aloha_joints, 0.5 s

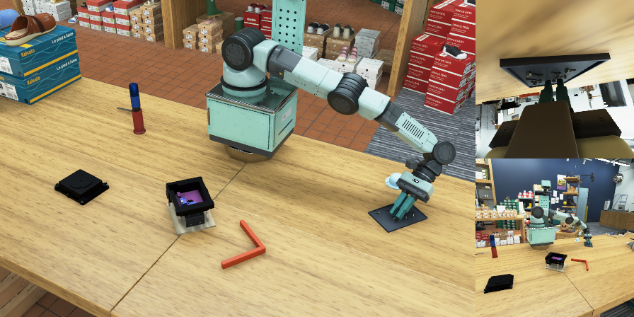R joints -86 96 25 28 108 -90 133, 134 561 21, 72 -27 -63, 35 94 0, 11. Camera 1320 670 973, -72 -40 -57, -48 88 0
[-1.509, 1.684, 0.441, 0.494, 1.893, -1.577, 2.322, 0.12]

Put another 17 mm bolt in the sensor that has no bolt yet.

[-1.509, 1.684, 0.441, 0.496, 1.893, -1.576, 2.323, 0.00]
